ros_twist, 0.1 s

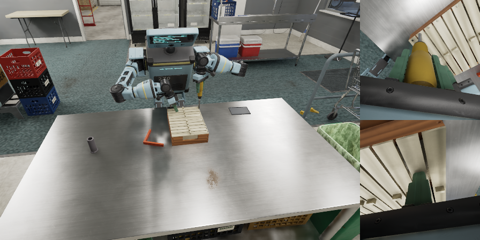R 400 6 852, 1 34 -94, -100 0 -1, 0. L 398 169 1000, 0 0 -100, 65 -76 0, 37. Base. Camera 1625 -145 1681, -79 11 -60, 14 99 0

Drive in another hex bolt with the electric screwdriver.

right_twist: {linear: {x: 0.000, y: 0.000, z: 0.000}, angular: {x: 0.00, y: 0.00, z: 0.00}}
right_gripper: {position: 0.000}
left_twist: {linear: {x: 0.009, y: -0.002, z: -0.025}, angular: {x: 0.00, y: 0.00, z: 0.00}}
left_gripper: {position: 0.027}
cmd_vel: {linear: {x: 0.000, y: 0.000}, angular: {z: 0.00}}
